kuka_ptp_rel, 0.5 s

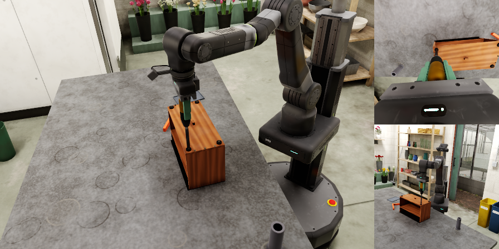R joints 5 35 47 0 97 27, 624 -112 332, 2 0 -100, -52 -85 -1, 32. Torso joints 355. Base. Camera 1167 478 867, -55 -60 -59, -69 72 -8

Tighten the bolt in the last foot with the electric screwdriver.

PTP_REL {A1 -0.02, A2 0.13, A3 0.23, A4 0.00, A5 -0.36, A6 0.02}
GRIP(0.0)
